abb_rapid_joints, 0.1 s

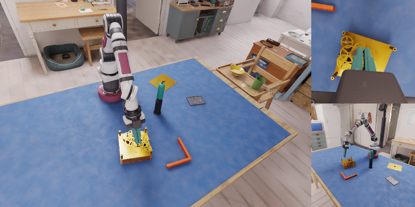R joints 10 33 97 -2 41 -20, 483 -60 138, 28 5 -96, -10 -99 -8, 2. Camera 864 -286 812, -57 43 -70, 51 85 11
MoveAbsJ [9.7,32.7,96.9,-1.8,41.2,-20.4], vmax, fine, tool0;
g_MoveTo 1.9;

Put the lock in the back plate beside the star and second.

MoveAbsJ [8.0,35.4,97.0,1.2,36.0,-21.5], vmax, fine, tool0;
g_MoveTo 0.1;
